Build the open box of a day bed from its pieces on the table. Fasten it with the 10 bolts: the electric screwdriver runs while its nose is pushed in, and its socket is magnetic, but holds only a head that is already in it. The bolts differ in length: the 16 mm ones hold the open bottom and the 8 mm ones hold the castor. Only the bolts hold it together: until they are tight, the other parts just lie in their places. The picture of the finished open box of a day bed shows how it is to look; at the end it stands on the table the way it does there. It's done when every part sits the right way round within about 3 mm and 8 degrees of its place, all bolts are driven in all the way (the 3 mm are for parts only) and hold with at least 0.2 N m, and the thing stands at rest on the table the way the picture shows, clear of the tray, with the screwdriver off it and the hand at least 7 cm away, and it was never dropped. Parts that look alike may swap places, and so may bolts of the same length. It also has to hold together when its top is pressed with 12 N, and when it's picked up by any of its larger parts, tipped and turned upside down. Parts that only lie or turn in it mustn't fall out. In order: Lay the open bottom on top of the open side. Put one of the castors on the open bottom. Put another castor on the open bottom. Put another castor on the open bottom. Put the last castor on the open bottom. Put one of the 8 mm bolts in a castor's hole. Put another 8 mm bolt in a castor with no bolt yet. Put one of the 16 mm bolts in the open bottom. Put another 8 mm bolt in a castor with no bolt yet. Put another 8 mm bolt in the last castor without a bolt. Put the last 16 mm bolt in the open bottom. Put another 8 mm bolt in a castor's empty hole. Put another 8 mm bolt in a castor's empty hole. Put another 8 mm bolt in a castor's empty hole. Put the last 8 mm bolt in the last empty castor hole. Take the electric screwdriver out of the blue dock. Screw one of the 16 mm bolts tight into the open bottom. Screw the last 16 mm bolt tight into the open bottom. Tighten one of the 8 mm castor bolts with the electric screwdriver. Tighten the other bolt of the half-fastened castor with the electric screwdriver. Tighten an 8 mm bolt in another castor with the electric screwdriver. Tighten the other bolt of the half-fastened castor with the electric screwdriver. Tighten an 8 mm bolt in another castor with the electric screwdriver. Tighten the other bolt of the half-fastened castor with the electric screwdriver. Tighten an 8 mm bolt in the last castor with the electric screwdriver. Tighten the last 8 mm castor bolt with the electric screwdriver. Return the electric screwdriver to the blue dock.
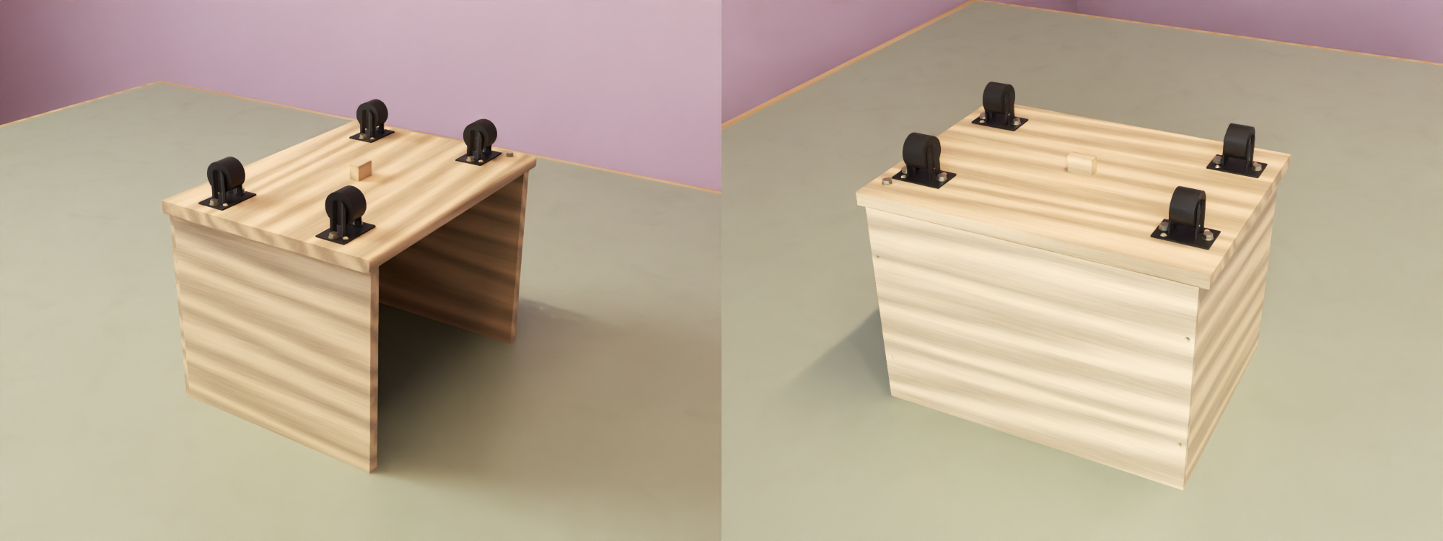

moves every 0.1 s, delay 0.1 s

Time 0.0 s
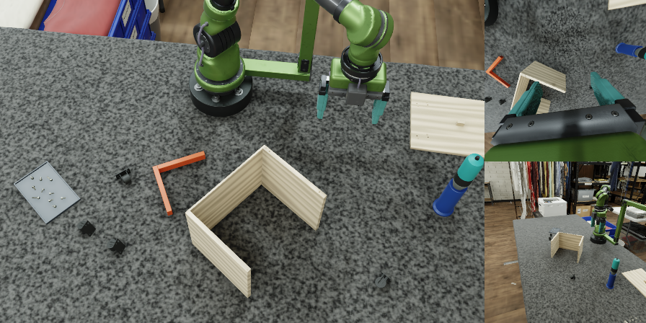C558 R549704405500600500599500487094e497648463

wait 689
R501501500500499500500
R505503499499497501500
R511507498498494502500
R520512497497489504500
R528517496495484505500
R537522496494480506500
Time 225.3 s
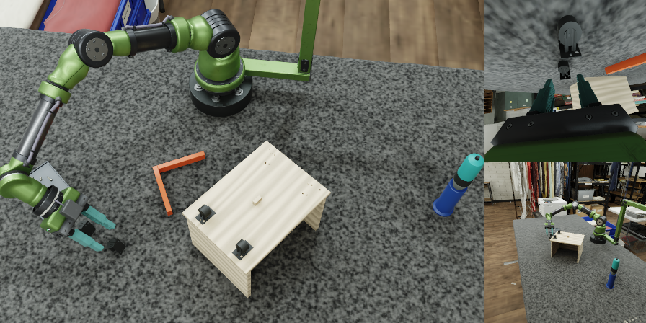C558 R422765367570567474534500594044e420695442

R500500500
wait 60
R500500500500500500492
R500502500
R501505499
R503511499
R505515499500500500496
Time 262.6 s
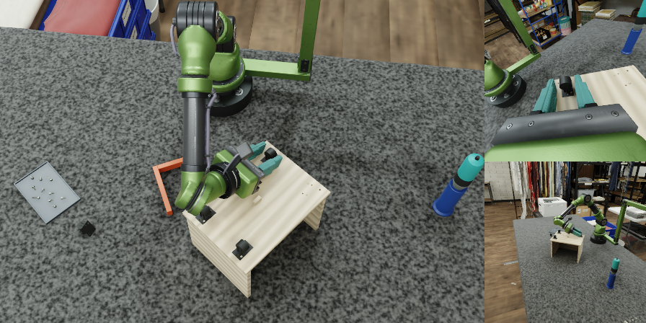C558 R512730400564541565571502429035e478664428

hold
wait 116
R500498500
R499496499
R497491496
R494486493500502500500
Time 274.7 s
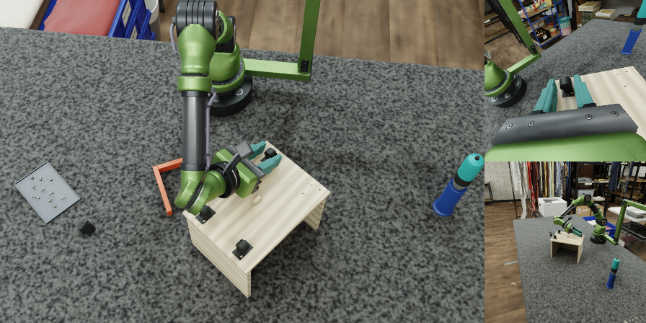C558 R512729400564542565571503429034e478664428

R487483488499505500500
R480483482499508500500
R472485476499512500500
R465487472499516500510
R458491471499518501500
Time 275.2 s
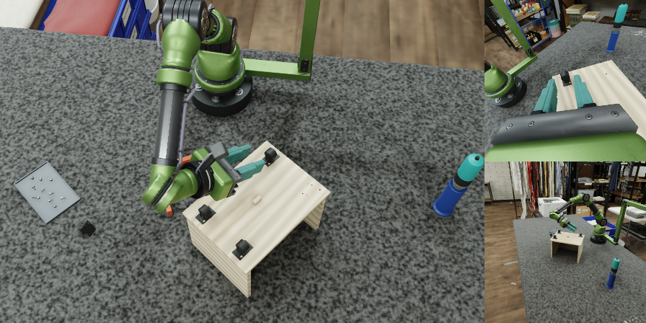C558 R502720390572543554559501420034e473664429

R454495472499518501500
R452500475499518501500
R452504479499518502500e483509496
R451510482499518502500
R451516484499517502500
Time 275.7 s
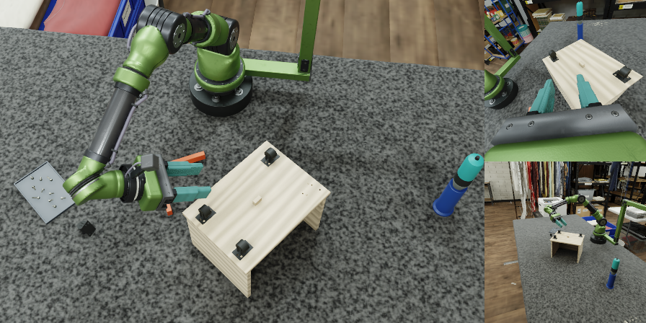C558 R477719377585546527529501404044e462668428

R452522487499516502500
R454526490499515502500
R454529494500515503500
R453529497500515503500
R453527499500515503500
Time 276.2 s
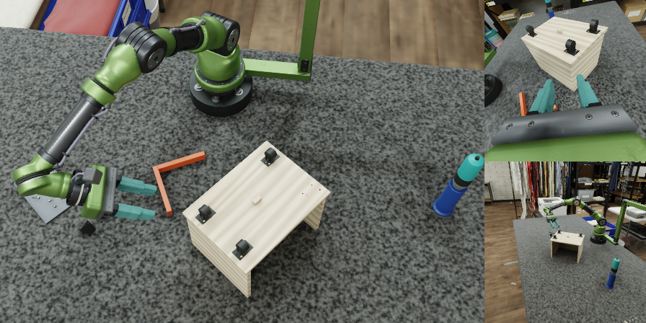C558 R451732371587549501501501400044e451677425

R453526500500515503500e483518498
R453526502500515503500
R453526505500514503500
R453527508500514503500
R454527510500514503500
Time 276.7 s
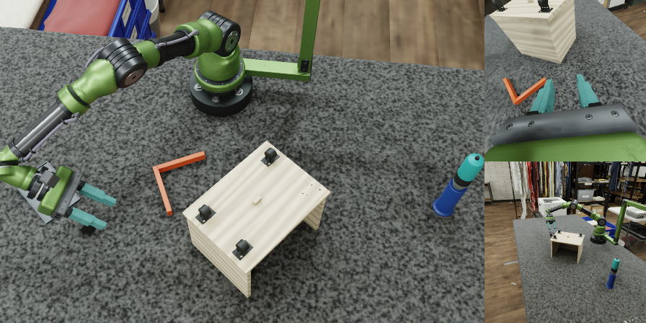C558 R425746372582553478474500403044e440687424

R457526512501513503500
R463526512501512503500
R472524509500509502500
R481520507500506502500
R490515504500504501500
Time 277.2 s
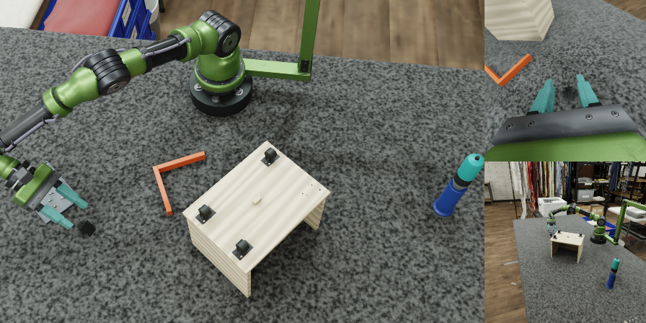C558 R406760378573557463455500411044e430697428

R496510502
R499506500
hold
hold
hold
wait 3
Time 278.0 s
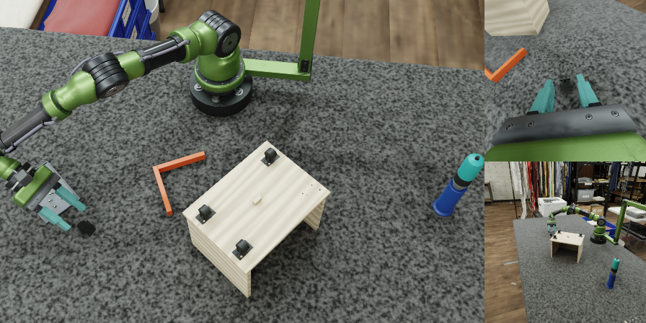C558 R404764379572557461452499412044e428700428

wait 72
R501501500500500500492
R501503500
R502506500
R503511499500499500500e502507495
R504514498500499500493
R504514499500499500500
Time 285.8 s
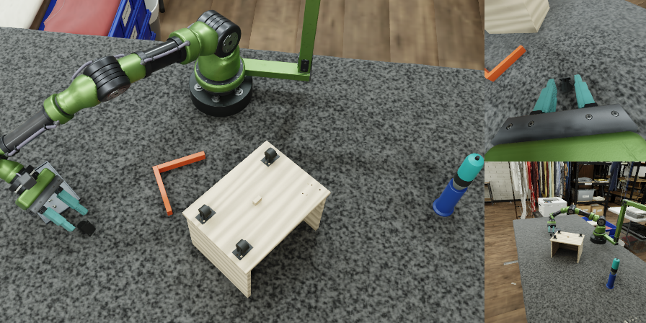C558 R405768378572558461453500412031e429701427

R504512499
R503510499
R502507499
R501504500
R500502500
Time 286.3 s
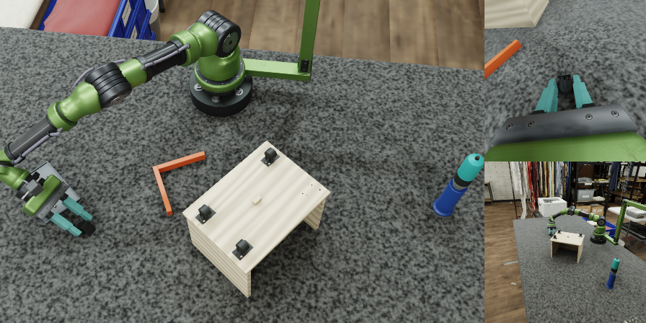C558 R406773378572557462454499411032e429705426

R500501500
hold
R500501500500500500468
hold
hold
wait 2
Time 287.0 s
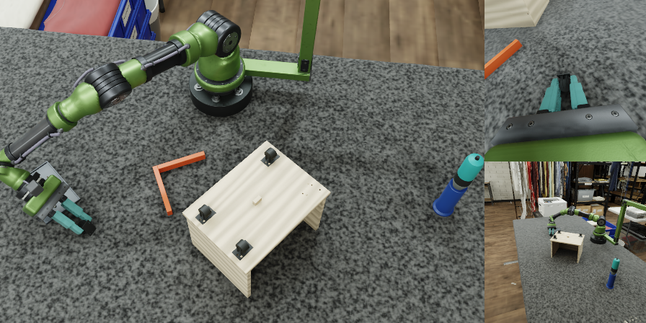C558 R406773378573557462454500411021e429705426

R500501499500500501500
hold
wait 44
R500500500
R500497500
R503493500501499500500
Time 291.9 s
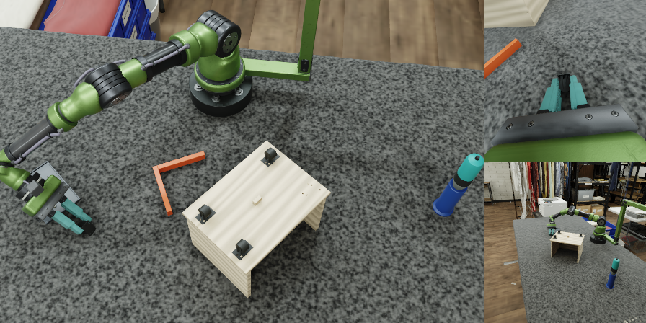C558 R406773378572558462454500411021e429705426

R508487499503498500500
R517483498506496501500
R527480497511493501500
R537477497515490502500
R546476499518488503500
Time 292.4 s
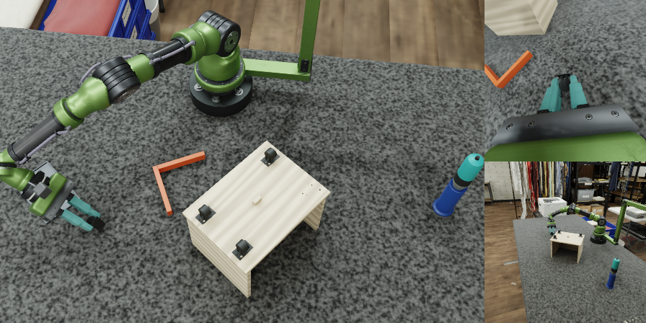C558 R416765377574563475461510409021e435698423

R550476501519486505500
R549475504519485507500
R547474507519485509500e544478492
R546472509519484512500
R546471510518483514500
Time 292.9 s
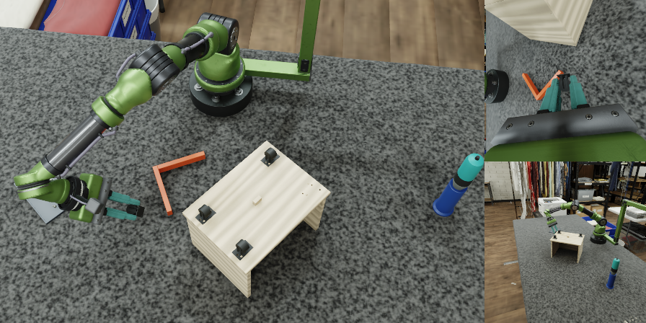C558 R441751379565574517481538409021e457684417

R544470512517482516500
R541470512514481519500
R537469512512480521500
R534470511509479522500
R532472508505479523500
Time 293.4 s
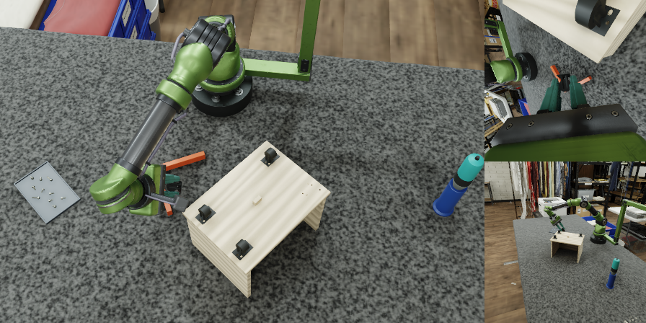C558 R463735385525581553494556418021e481672421

R530475506502478523500
R529479503499478523500
R529484499495478522500
R529489497492478521500
R530493495489478519500
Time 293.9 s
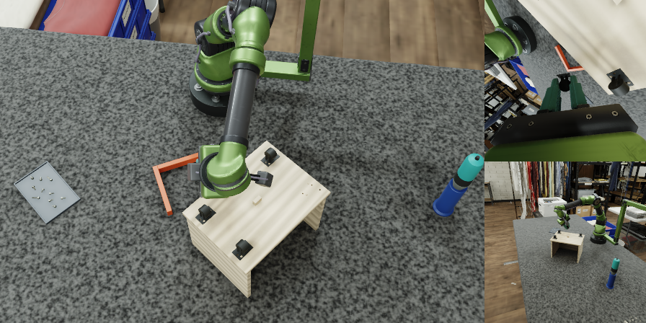C558 R479724387468581550504553415021e502664433

R532496492487478517500
R534497491485477515500e514489529
R537497492483477513500e503487527
R541497492482476510500e495486524
R545496493481476507500e492488520
